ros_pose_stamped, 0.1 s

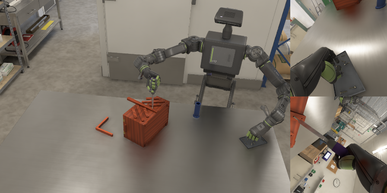R 738 -310 1142, 97 16 -18, -19 97 -14, 0, tips 36 63 103, 20 36 70, 6 35 70, -9 31 65, -21 39 55. L 527 298 784, -8 -7 -99, -67 75 0, 1, tips 18 -35 106, 19 -59 108, 6 -43 74, -10 -40 66, -21 -39 59. Base. Camera 1996 96 2090, -76 -27 -60, -34 94 1
right_pose: {position: {x: 0.7379, y: -0.3099, z: 1.1418}, orientation: {x: -0.118, y: 0.758, z: 0.007, w: 0.641}}
right_gripper: {position: 0.0000}
right_thumb: {thumb_x: 0.0355, thumb_y: 0.0635, thumb_z: 0.1026}
right_index: {index_x: 0.0197, index_y: 0.0360, index_z: 0.0701}
right_middle: {middle_x: 0.0060, middle_y: 0.0348, middle_z: 0.0695}
right_ring: {ring_x: -0.0090, ring_y: 0.0315, ring_z: 0.0647}
right_little: {little_x: -0.0209, little_y: 0.0387, little_z: 0.0550}
left_pose: {position: {x: 0.5269, y: 0.2982, z: 0.7836}, orientation: {x: 0.356, y: -0.933, z: 0.019, w: 0.052}}
left_gripper: {position: 0.0009}
left_thumb: {thumb_x: 0.0177, thumb_y: -0.0350, thumb_z: 0.1059}
left_index: {index_x: 0.0185, index_y: -0.0588, index_z: 0.1077}
left_middle: {middle_x: 0.0064, middle_y: -0.0430, middle_z: 0.0736}
left_ring: {ring_x: -0.0100, ring_y: -0.0401, ring_z: 0.0659}
left_little: {little_x: -0.0214, little_y: -0.0393, little_z: 0.0592}
base: {forward: 0.0000, left: 0.0000, turn_left: 0.000}

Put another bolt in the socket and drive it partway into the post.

right_pose: {position: {x: 0.7375, y: -0.3094, z: 1.1404}, orientation: {x: -0.118, y: 0.760, z: 0.007, w: 0.639}}
right_thumb: {thumb_x: 0.0344, thumb_y: 0.0652, thumb_z: 0.1023}
right_index: {index_x: 0.0207, index_y: 0.0449, index_z: 0.0581}
right_middle: {middle_x: 0.0055, middle_y: 0.0433, middle_z: 0.0584}
right_ring: {ring_x: -0.0103, ring_y: 0.0433, ring_z: 0.0526}
right_little: {little_x: -0.0207, little_y: 0.0390, little_z: 0.0554}
left_pose: {position: {x: 0.5268, y: 0.2983, z: 0.7836}, orientation: {x: 0.356, y: -0.933, z: 0.018, w: 0.052}}
left_gripper: {position: 0.0008}
left_thumb: {thumb_x: 0.0176, thumb_y: -0.0351, thumb_z: 0.1059}
left_index: {index_x: 0.0187, index_y: -0.0586, index_z: 0.1075}
left_middle: {middle_x: 0.0064, middle_y: -0.0431, middle_z: 0.0738}
left_ring: {ring_x: -0.0101, ring_y: -0.0401, ring_z: 0.0660}
left_little: {little_x: -0.0212, little_y: -0.0393, little_z: 0.0593}
